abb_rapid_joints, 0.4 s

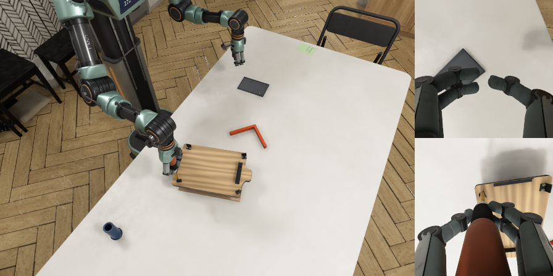R joints 21 27 79 25 -100 -109, 519 -426 204, 1 -1 -100, -24 97 -1, 18, tips 0 -22 145, 12 15 146, -12 13 146. L joints 1 3 100 3 -101 -40, 423 254 135, 0 1 -100, -76 66 1, 11, tips 0 14 130, 12 -14 131, -12 -14 131. Torso joints 869. Base. Camera 909 -742 1088, -32 45 -83, 85 52 -5
T_ROB_R: MoveAbsJ [21.1,27.1,79.3,25.4,-100.3,-109.0], vmax, fine, tool0;
T_ROB_R: g_MoveTo 18.3;
T_ROB_R: Set_thumb [0.0,-21.8,144.6];
T_ROB_R: Set_index [11.5,14.5,146.3];
T_ROB_R: Set_middle [-11.5,12.7,145.8];
T_ROB_L: MoveAbsJ [1.0,3.0,100.1,2.9,-101.0,-40.5], vmax, fine, tool0;
T_ROB_L: g_MoveTo 11.0;
T_ROB_L: Set_thumb [0.0,14.4,129.8];
T_ROB_L: Set_index [11.5,-13.7,131.0];
T_ROB_L: Set_middle [-11.5,-13.7,130.8];
Set_torso [869.5];
Set_base [0.0,0.0,0.0];

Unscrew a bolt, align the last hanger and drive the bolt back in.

T_ROB_R: MoveAbsJ [20.9,26.8,79.9,25.3,-100.7,-108.7], vmax, fine, tool0;
T_ROB_R: g_MoveTo 3.8;
T_ROB_R: Set_thumb [0.0,9.4,129.5];
T_ROB_R: Set_index [11.5,-10.5,133.5];
T_ROB_R: Set_middle [-11.5,-13.0,132.8];
T_ROB_L: MoveAbsJ [0.9,3.0,100.1,3.0,-100.9,-40.5], vmax, fine, tool0;
T_ROB_L: g_MoveTo 10.7;
T_ROB_L: Set_index [11.5,-13.8,131.0];
T_ROB_L: Set_middle [-11.5,-13.1,131.1];
Set_base [0.0,-0.1,0.0];
